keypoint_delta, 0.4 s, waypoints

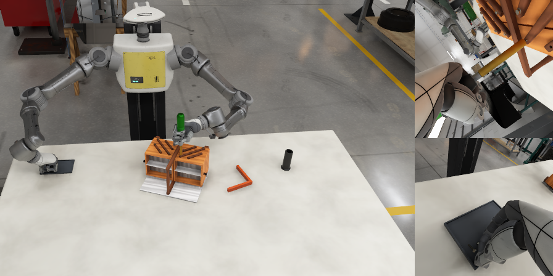R -701 1327 1448, -18 98 12, 82 8 57, 0, tips 19 44 122, 20 57 123, 7 47 75, -11 44 67. L -80 1060 1344, -30 11 -95, 94 -10 -31, 0, tips 23 -65 115, 22 -42 71, 6 -40 72, -11 -39 64. Base. Camera 1333, 3 60 80, 100 -5 0

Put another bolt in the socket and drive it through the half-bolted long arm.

R500502500496499498503500503t499502500i500499500m500500500r500500500 L500504500499498500499498500t502494495i501493490m500490491r500492494 B500500500
